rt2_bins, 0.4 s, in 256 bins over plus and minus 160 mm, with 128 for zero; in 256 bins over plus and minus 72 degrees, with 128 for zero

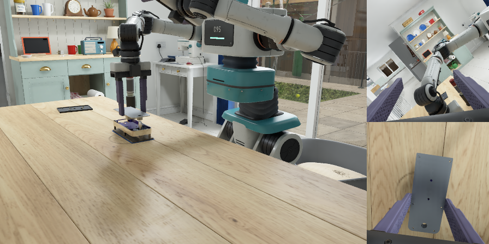R 498 23 851, 0 1 -100, -99 -11 0, 69. L 432 140 1180, -1 -100 0, -86 1 -50, 106. Base. Camera 849 1120 1112, -43 -86 -26, -90 45 0

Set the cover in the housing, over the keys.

0 128 129 124 129 128 127 135 128 128 128 128 128 128 44 128 128 128
